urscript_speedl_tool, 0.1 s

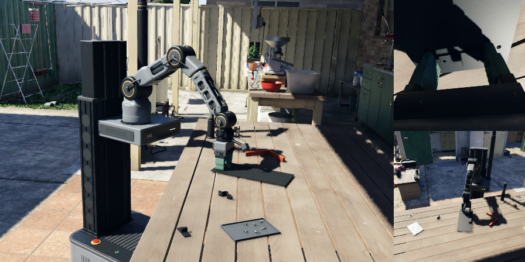R 130 550 1602, 1 100 -2, -45 -1 -89, 67. Base. Camera 571, 1 25 97, 100 -3 0

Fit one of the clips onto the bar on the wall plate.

speedl(in_tool([-0.002, -0.004, -0.023, 0.00, 0.00, 0.00]), a=5)
rq_move(68)
set_base([0.000, 0.000, 0.00])
